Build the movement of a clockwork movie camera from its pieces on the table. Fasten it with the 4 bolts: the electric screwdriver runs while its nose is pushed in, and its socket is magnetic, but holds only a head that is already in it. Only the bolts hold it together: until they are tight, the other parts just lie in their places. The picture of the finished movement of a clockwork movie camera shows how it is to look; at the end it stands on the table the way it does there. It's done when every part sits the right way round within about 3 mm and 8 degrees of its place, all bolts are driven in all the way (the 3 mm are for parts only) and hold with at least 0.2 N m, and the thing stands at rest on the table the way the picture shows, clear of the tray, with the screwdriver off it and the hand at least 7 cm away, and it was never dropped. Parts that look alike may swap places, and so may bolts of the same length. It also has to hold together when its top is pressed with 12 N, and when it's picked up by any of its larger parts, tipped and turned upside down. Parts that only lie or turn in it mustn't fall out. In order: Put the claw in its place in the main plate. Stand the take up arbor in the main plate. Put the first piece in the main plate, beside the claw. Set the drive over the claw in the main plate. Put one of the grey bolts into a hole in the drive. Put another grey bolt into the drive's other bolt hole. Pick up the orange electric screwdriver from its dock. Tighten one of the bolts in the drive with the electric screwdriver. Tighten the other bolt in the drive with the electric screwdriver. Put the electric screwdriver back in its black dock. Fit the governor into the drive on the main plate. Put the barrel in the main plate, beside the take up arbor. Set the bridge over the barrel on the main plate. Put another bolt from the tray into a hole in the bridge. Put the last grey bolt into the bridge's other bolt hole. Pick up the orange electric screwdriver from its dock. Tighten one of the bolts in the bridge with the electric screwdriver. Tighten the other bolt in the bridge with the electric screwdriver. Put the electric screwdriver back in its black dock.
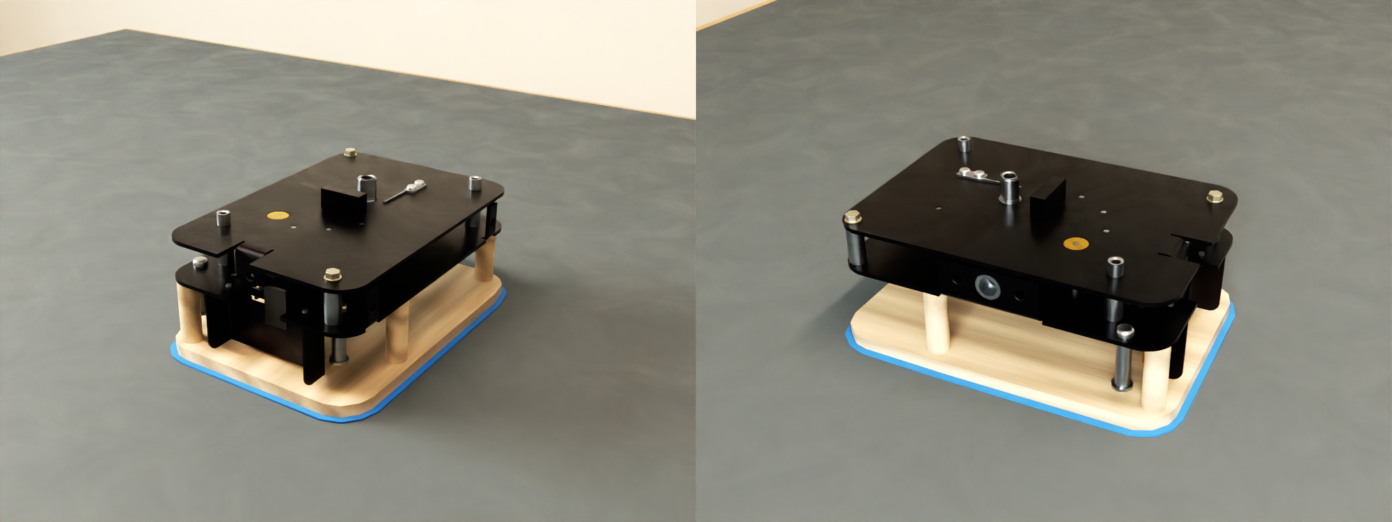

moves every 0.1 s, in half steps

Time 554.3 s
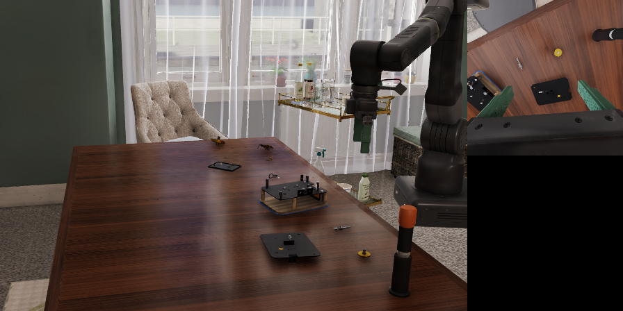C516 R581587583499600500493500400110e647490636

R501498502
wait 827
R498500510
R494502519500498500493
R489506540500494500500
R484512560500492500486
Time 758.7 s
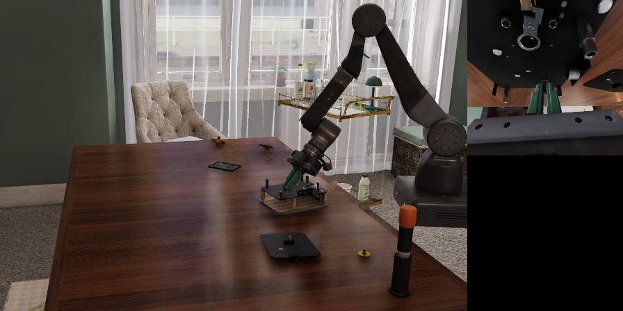C516 R541642656441572464553502415006e601508671

R500500500
R500500500
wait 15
R500500500500500500514
R500500500500500500505
hold
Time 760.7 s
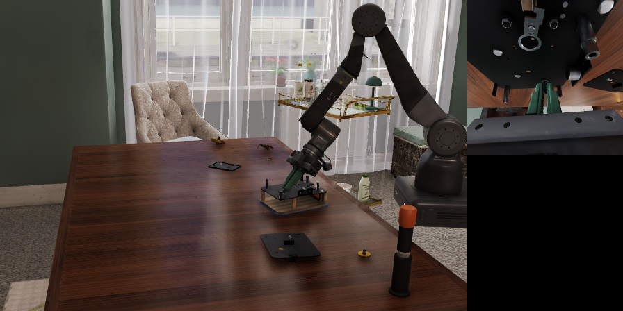C516 R541642656441572464554502416016e601509672

hold
hold
hold
hold
hold
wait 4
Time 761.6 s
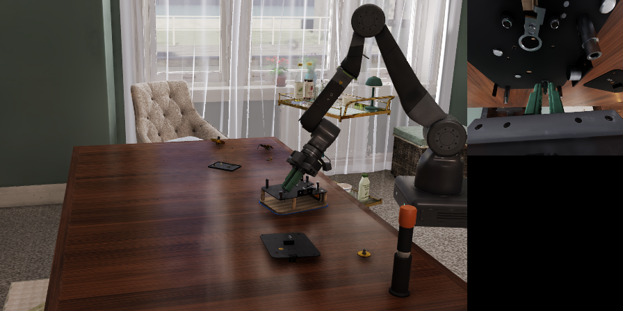C516 R540642656441572464553502415011e601509672

hold
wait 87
R503494501
R504488500502500499500
R510480497504500498500
R513478491505500493505
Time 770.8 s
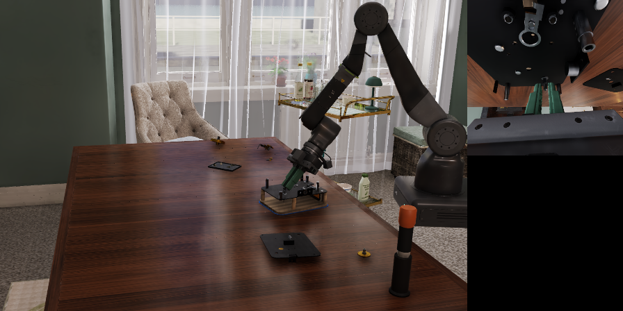C516 R541640656441573465553502416011e604507670

R520480478510498484500
R524482467515498476500
R527486461516500474500
R527492457517502476500
R527496452518500475503
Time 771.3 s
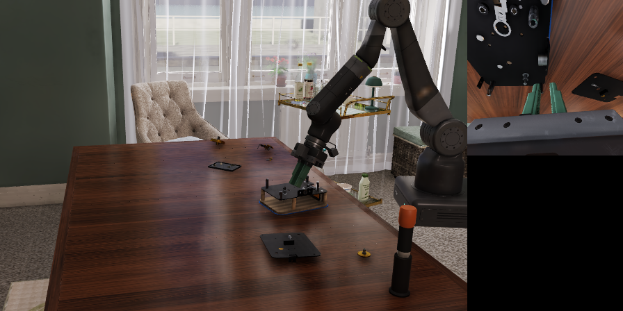C516 R548636647458587474554501416016e612500654

R533496438517500473500
R542498421517500473503
R547498412517500476500
R547498410514500479503
R546500408510500484500
